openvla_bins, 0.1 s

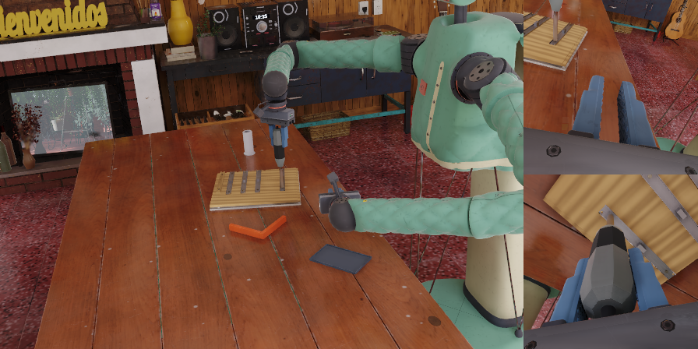R 61 -109 2045, 8 91 40, -82 -16 54, 34. L 215 52 1741, -1 -25 97, 100 -9 -1, 15. Camera 1659, -8 -92 -39

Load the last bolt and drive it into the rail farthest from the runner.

128 129 128 128 128 128 0 128 128 128 128 128 128 35
